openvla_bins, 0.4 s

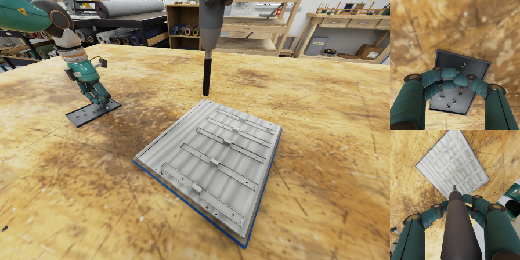R 19 -164 148, -1 73 69, 33 65 -68, 21, tips 0 -18 143, 12 20 146, -12 19 146. L -338 -98 475, 0 71 71, 90 31 -31, 0, tips 0 6 128, 12 -5 130, -12 -4 130. Base. Head 15 45. Camera 277, 0 -71 -71

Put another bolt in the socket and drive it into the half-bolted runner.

128 128 128 128 128 128 12 128 128 128 128 128 128 128 128 128 128 123 124 128 128 128 0 128 128 128 128 128 128 128 128 128 128 128 128 128 128
